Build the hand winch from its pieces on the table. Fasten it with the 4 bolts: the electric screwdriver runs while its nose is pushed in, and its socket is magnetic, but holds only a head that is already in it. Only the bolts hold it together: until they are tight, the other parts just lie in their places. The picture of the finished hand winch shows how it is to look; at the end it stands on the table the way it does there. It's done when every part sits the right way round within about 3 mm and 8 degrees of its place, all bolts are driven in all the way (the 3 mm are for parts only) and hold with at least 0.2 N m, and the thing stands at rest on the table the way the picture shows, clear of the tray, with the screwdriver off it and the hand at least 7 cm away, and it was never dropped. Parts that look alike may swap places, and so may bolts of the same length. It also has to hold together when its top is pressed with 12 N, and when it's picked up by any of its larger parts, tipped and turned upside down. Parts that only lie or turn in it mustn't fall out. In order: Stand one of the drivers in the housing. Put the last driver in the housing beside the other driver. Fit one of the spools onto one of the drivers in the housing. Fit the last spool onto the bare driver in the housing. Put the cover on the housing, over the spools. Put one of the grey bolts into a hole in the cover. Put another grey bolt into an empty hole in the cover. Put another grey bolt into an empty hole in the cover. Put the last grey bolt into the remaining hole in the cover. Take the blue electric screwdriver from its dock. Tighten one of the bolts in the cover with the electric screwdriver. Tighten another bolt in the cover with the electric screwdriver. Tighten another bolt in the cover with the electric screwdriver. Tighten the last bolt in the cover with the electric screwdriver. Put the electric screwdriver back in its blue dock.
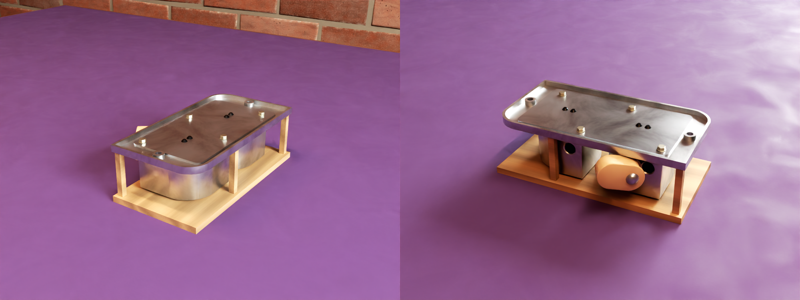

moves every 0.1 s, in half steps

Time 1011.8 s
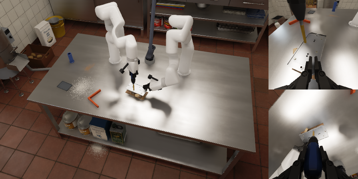C549 R486786535499600498443501582032e444705633 L508826539413547516518500598006e569710589

hold
hold
hold
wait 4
R501498497
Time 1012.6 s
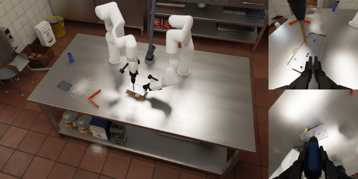C549 R486786535499600498443501582032e445705633 L508826539413547516518500598006e569710589

R503500496
hold
R503500501
R501498502
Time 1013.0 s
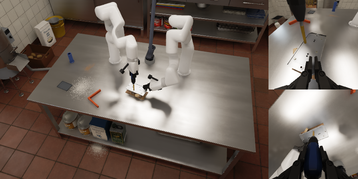C549 R487787535499600498443501582032e444705632 L508826539413547516518500598006e569710589

R499498503
hold
R496502502
R497502499
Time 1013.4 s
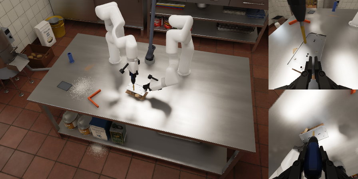C549 R486787535499600497442502582032e445705633 L508826539413547516518500598006e569710589

R499502498
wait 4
R500500500
hold
hold
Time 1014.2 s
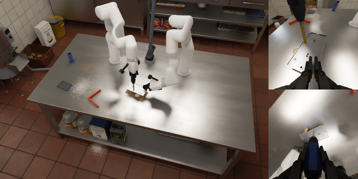C549 R486787535499600498443501582032e444705632 L508826539413547516518500598006e569710589

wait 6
R500504500
R500508500
R500508500
R500508500
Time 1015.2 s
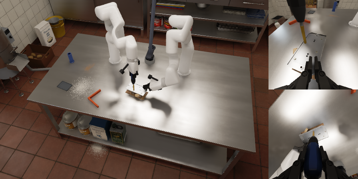C549 R486787535499600498443501582032e444705632 L508826539413547516518500598006e569710589

R500510500
hold
hold
R499508503
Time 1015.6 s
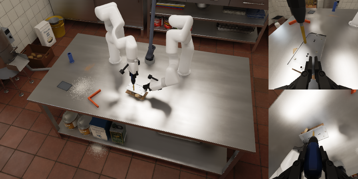C549 R486788535499600498443501582032e444705631 L508826539413547516518500598006e569710589

R498510501
hold
R500510500
hold
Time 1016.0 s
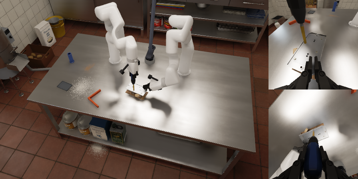C549 R486788535499600498443501582032e444705631 L508826539413547516518500598006e569710589

R501510502
hold
R498510501
R498510501
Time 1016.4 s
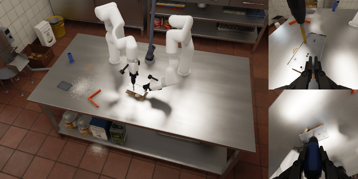C549 R486788535499600498443501582032e444705631 L508826539413547516518500598006e569710589

hold
hold
R501512502
hold
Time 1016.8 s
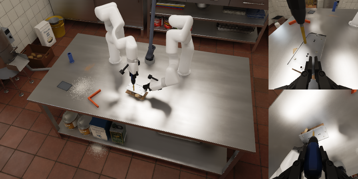C549 R486788535499600498443501582032e444705631 L508826539413547516518500598006e569710589

hold
R498510501
hold
hold
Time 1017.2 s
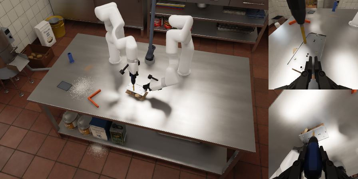C549 R486788535499600498443501582032e444705631 L508826539413547516518500598006e569710589

hold
hold
R499512503
hold
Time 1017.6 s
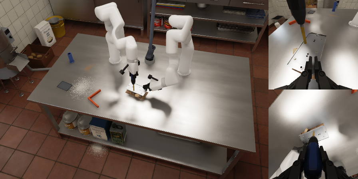C549 R486789535499600498443501582032e444705631 L508826539413547516518500598006e569710589

hold
R500510500
hold
hold
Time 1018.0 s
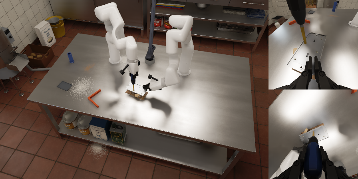C549 R486789535499600498443501582032e444705631 L508826539413547516518500598006e569710589

R499510503
hold
hold
R500510500
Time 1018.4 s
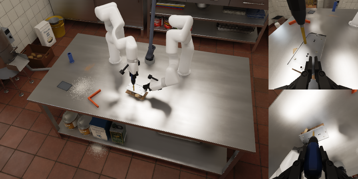C549 R486789535499600498443501582032e444705631 L508826539413547516518500598006e569710589

R500512500
hold
hold
R499510503
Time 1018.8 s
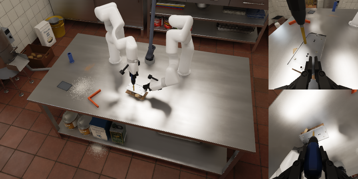C549 R486789535499600498443501582032e443705631 L508826539413547516518500598006e569710589

hold
hold
hold
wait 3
Re511500503
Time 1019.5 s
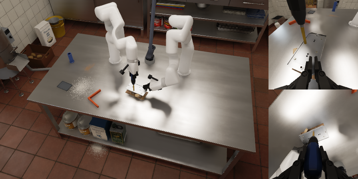C549 R486789535499600498443501582032e444705631 L508826539413547516518500598006e569710589

R500508500
R499504503
R498496501
R500488500
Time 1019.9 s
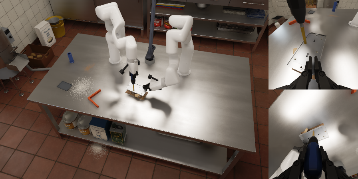C549 R486788535499600498443501582032e445705632 L508826539413547516518500598006e569710589

R502482499
R506474495
R513470491
R523480488
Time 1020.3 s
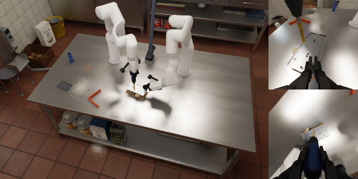C549 R488784534499600498443501582032e445705632 L508826539413547516518500598006e569710589

R533486481
R544492475
R547496474
R544500475
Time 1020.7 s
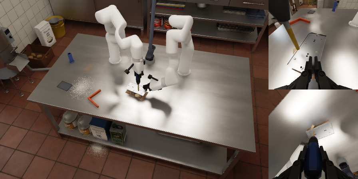C549 R497783529499600498443501582032e445707623 L508826539413547516518500598006e569710589

R535502480499500498500
R522506486
R512506494 L498502501
hold
